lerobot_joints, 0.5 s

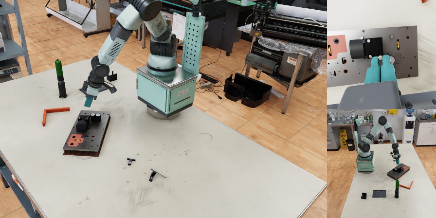R joints -35 41 -40 127 28 12 15, 414 -90 161, 16 -32 -93, -62 -77 16, 6. Camera 1001 1020 933, -59 -60 -54, -74 68 5
{"j1.pos": -34.7, "j2.pos": 41.4, "j3.pos": -39.9, "j4.pos": 126.8, "j5.pos": 27.9, "j6.pos": 11.9, "j7.pos": 14.7, "grip.pos": 6}

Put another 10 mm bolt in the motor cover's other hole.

{"j1.pos": -20.1, "j2.pos": 47.4, "j3.pos": -17.8, "j4.pos": 125.3, "j5.pos": 35.8, "j6.pos": -2.5, "j7.pos": 17.5, "grip.pos": 0}
